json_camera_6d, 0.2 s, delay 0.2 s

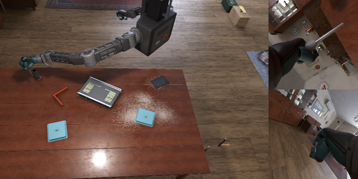R -170 -790 2196, -39 29 87, -65 -76 -4, 2, tips 17 34 106, 18 60 108, 7 43 74, -10 40 66. L -833 -150 1451, -51 70 -50, 86 41 -30, 0, tips 35 -63 103, 19 -35 70, 6 -33 70, -9 -31 65. Base. Camera 1419, 8 -59 -80
{"right": {"position": [-0.170, -0.790, 2.196], "rotation": [-0.653, 0.580, -0.487, -0.649, -0.760, -0.036], "gripper": 0.002, "thumb": [0.017, 0.034, 0.106], "index": [0.018, 0.060, 0.108], "middle": [0.007, 0.043, 0.074], "ring": [-0.010, 0.040, 0.066]}, "left": {"position": [-0.833, -0.150, 1.451], "rotation": [0.003, 0.578, 0.816, 0.861, 0.414, -0.297], "gripper": 0.000, "thumb": [0.035, -0.063, 0.103], "index": [0.019, -0.035, 0.070], "middle": [0.006, -0.033, 0.070], "ring": [-0.009, -0.031, 0.065]}, "base": [0.000, 0.000, 0.000]}

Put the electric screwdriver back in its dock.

{"right": {"position": [-0.169, -0.790, 2.196], "rotation": [-0.653, 0.581, -0.486, -0.649, -0.760, -0.035], "gripper": 0.003, "thumb": [0.017, 0.034, 0.107], "index": [0.018, 0.060, 0.108], "middle": [0.007, 0.044, 0.073], "ring": [-0.010, 0.040, 0.066]}, "left": {"position": [-0.833, -0.150, 1.451], "rotation": [0.005, 0.574, 0.819, 0.859, 0.416, -0.297], "gripper": 0.000, "thumb": [0.035, -0.064, 0.102], "index": [0.020, -0.044, 0.056], "middle": [0.005, -0.047, 0.061], "ring": [-0.010, -0.043, 0.051]}, "base": [-0.006, 0.005, -0.068]}
